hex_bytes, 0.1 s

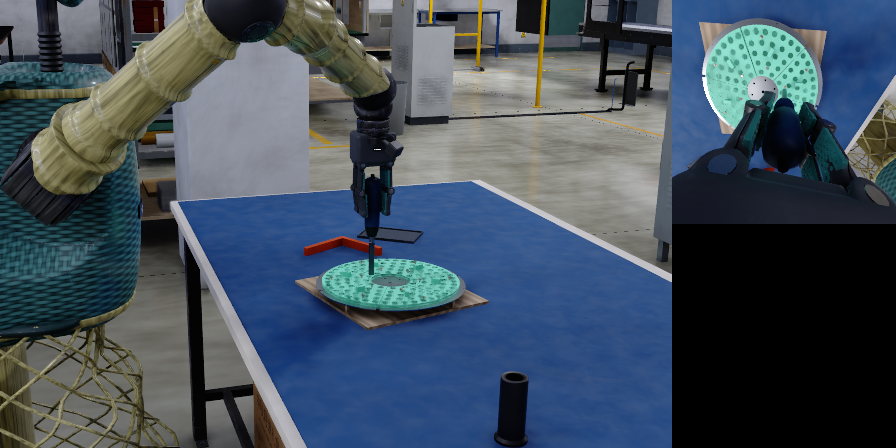R 73 443 1691, 0 100 1, -96 1 -28, 34. Base. Camera 646, 0 27 96, 100 0 0

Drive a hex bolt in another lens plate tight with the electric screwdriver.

7DF7FF801800800800C91800800800
